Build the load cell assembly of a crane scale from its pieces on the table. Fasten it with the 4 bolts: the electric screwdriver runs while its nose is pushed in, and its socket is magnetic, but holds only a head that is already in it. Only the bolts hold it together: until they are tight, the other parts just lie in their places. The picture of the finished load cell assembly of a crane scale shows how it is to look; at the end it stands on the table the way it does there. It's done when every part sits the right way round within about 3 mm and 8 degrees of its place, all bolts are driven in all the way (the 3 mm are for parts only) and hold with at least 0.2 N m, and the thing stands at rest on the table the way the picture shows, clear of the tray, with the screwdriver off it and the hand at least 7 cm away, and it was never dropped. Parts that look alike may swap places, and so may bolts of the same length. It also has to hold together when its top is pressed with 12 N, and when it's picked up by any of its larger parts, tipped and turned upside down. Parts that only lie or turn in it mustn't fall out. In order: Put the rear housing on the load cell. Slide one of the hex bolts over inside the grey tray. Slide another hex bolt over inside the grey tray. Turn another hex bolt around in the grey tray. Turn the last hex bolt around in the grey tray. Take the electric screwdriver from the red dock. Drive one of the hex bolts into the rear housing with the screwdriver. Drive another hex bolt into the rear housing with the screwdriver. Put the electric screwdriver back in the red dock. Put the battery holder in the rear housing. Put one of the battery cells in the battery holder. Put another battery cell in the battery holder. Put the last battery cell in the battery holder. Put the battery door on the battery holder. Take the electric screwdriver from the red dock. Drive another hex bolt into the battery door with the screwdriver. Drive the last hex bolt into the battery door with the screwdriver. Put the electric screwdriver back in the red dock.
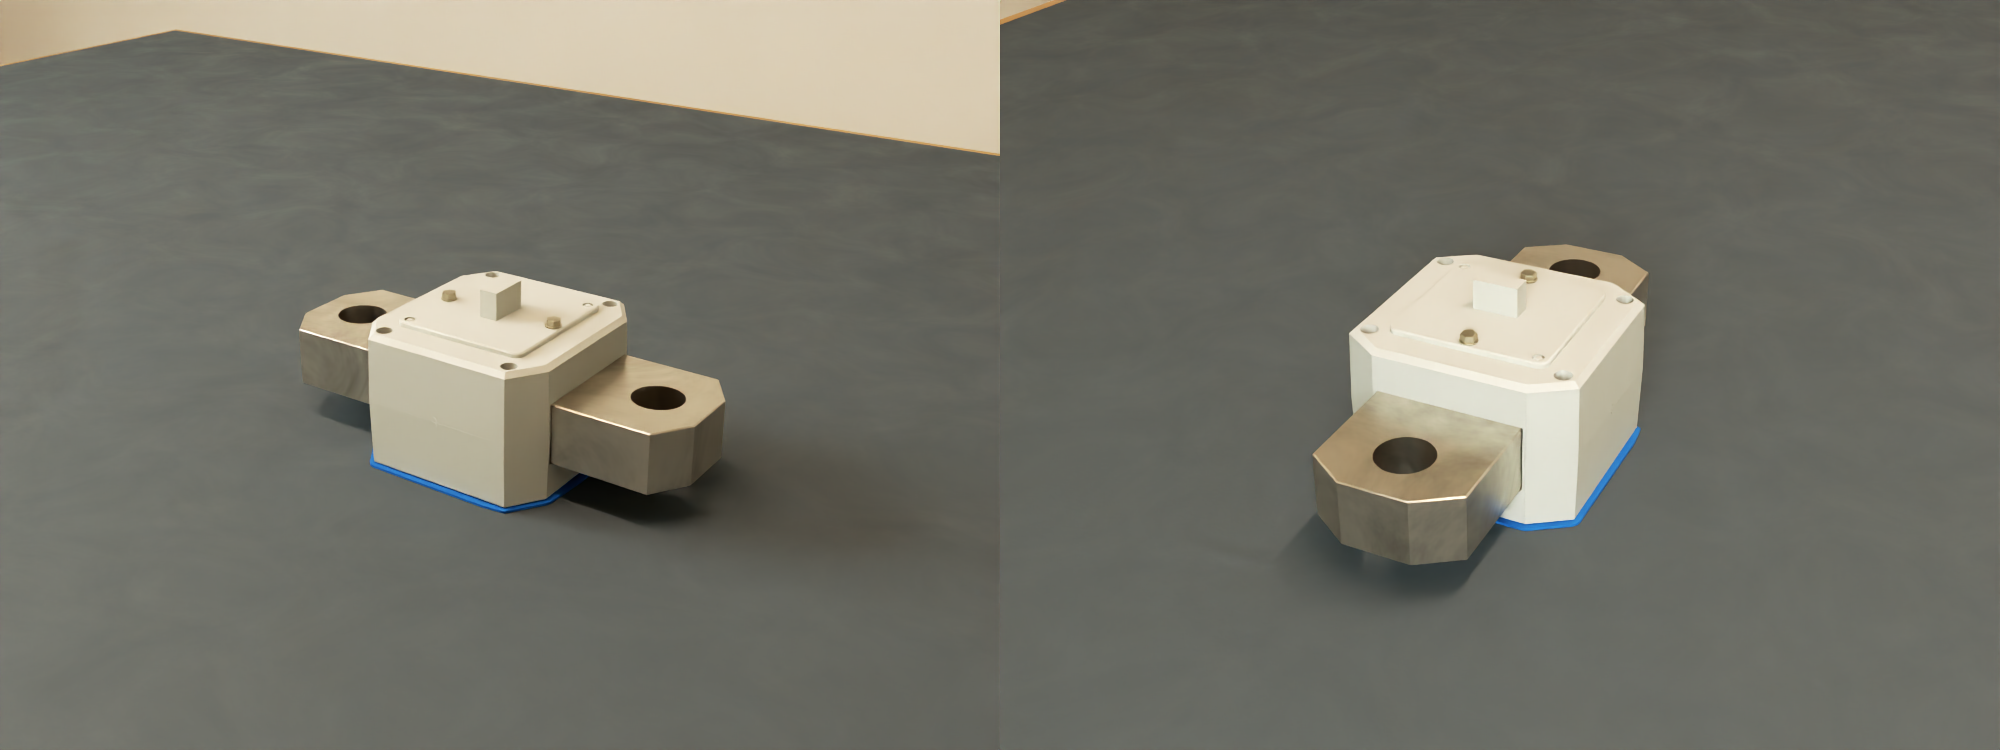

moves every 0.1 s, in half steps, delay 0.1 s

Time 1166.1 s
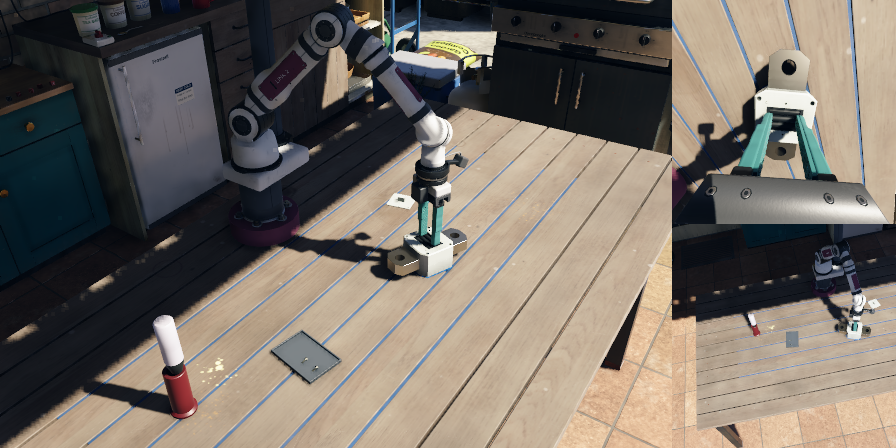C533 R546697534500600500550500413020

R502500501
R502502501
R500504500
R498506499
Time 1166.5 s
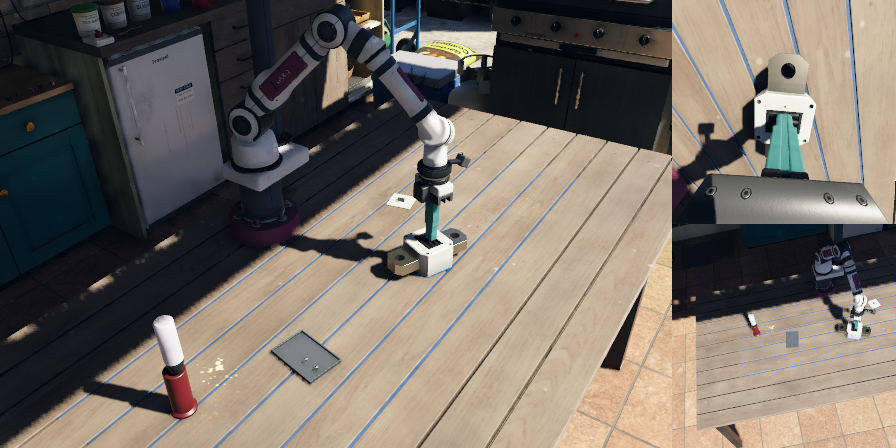C533 R547698534500600500550500413000

R498506499
R500506500
hold
R499504502
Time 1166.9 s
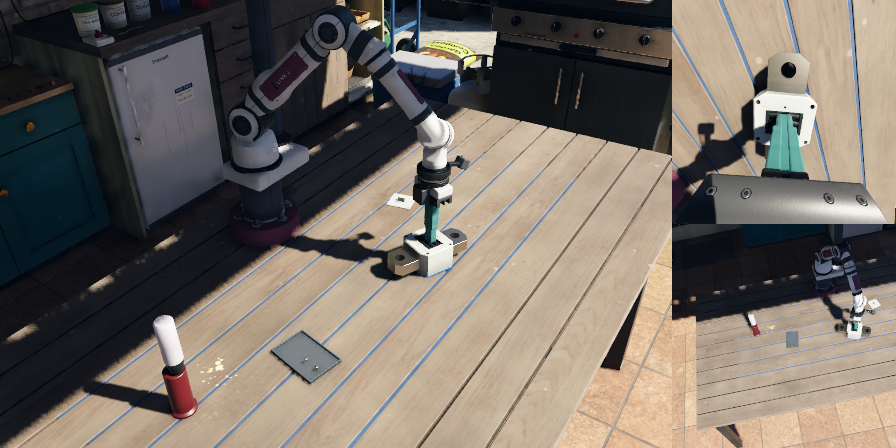C533 R547699534500600500550500413000

hold
R496504499
R494504498500500500500
R494504498
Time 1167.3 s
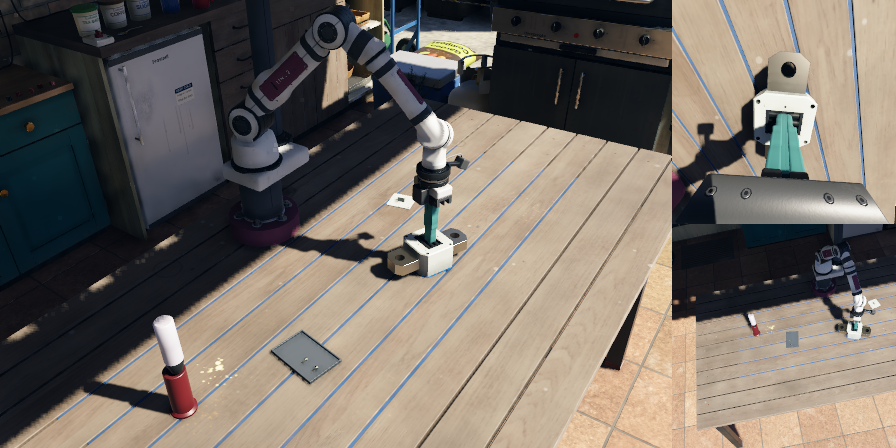C533 R546699534500600500550500413000

R494504498
R492502497
hold
hold
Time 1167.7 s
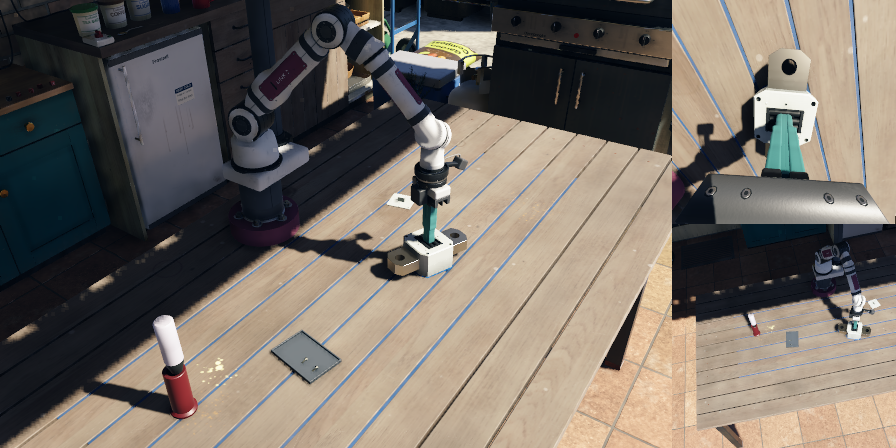C533 R545699534500600500550500413000

hold
hold
hold
hold
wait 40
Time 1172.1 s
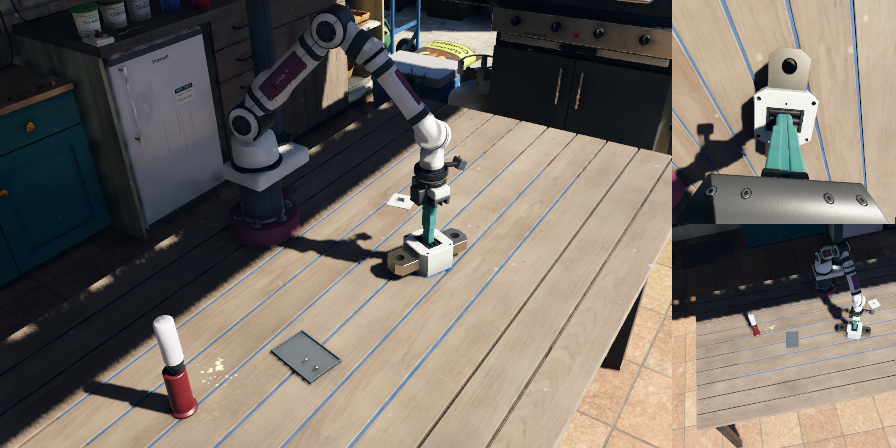C533 R545699534500600500550500413000

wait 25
R500498500
R499490502
R499476508500498500500
R497468522500494500517
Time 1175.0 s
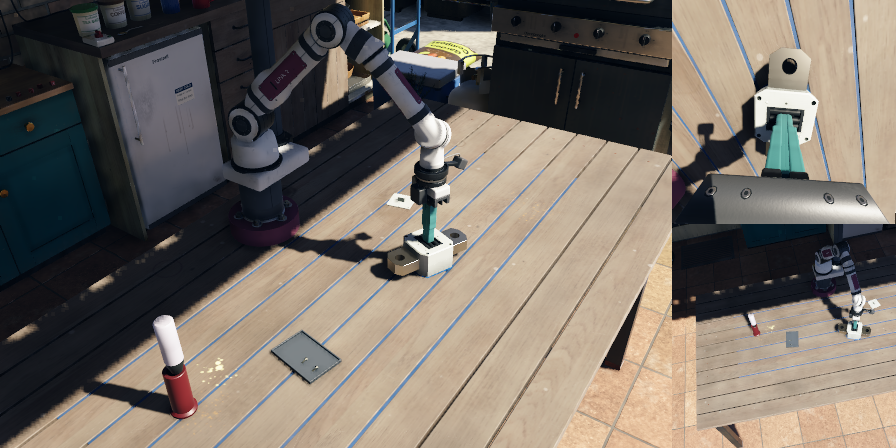C533 R545697534500600500550500413000

R494474557500486500500
R489484589500476500532
R488492601502472501500
R488498601502472501522
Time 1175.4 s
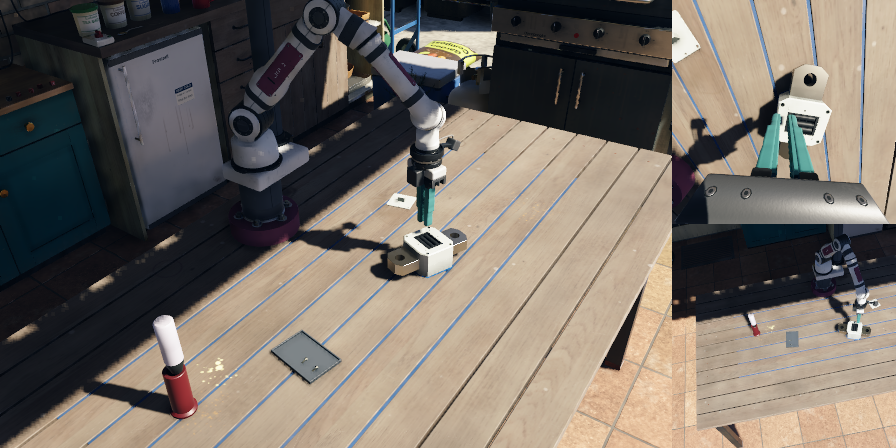C533 R544692548501600499561499421025

R488508601502474501500
R486516601502474501500
R486518599502472501500
R486522599504472501500
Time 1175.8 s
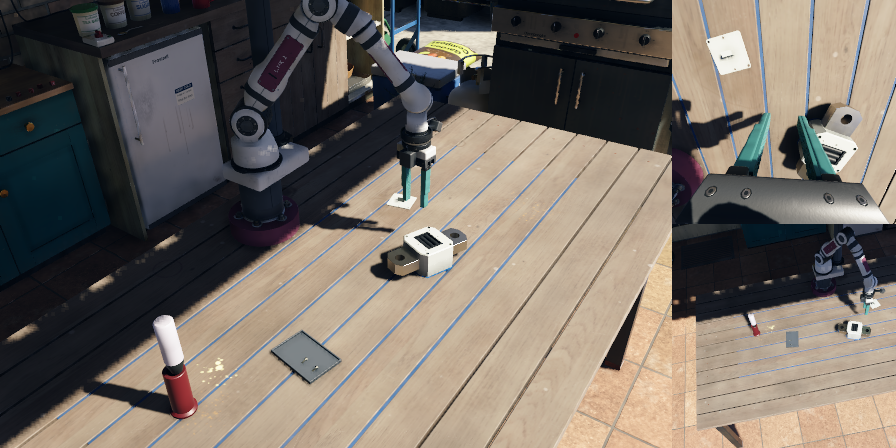C533 R541694570501600499576499434039

R485530596504474501500
R486536592502476501500
R490534581502478501500
R495530566504482501500
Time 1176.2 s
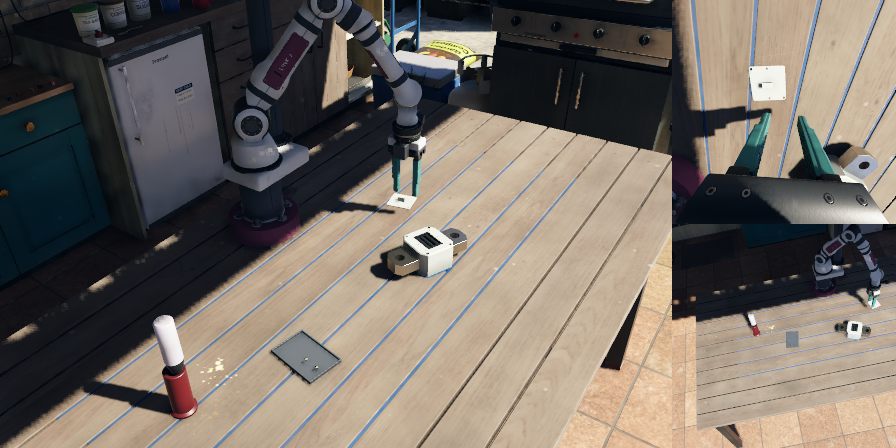C533 R538701590500600499587499450039

R498522544504488501500
R500514525503494499500
R502506513503498499500
R501502504
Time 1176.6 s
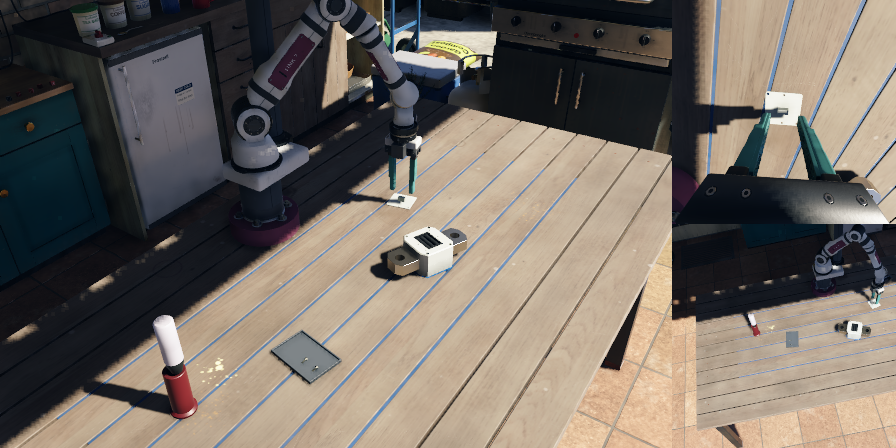C533 R537705598500600499590500457039

hold
hold
hold
hold
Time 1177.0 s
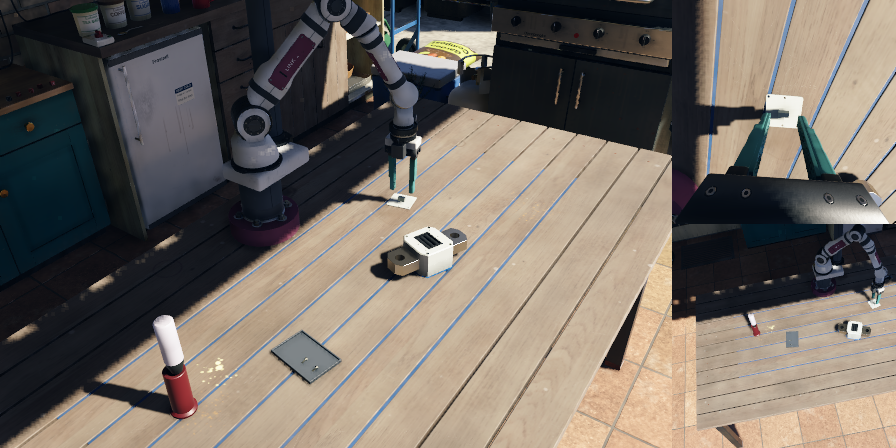C533 R537705598500600500590500457039

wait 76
R500500500500500500496
R498506499
R498516499500500500488
R499522497
R499526497500498500500
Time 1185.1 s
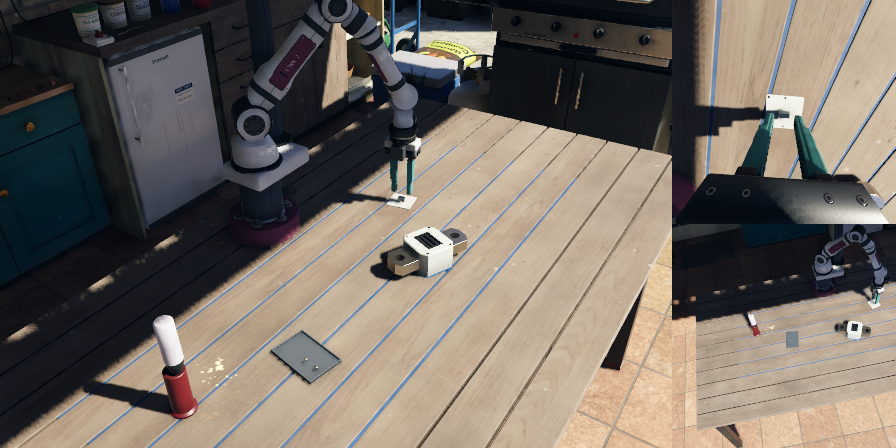C533 R537707598500600500590500457027

R499524497
R501518498
R503510499
hold
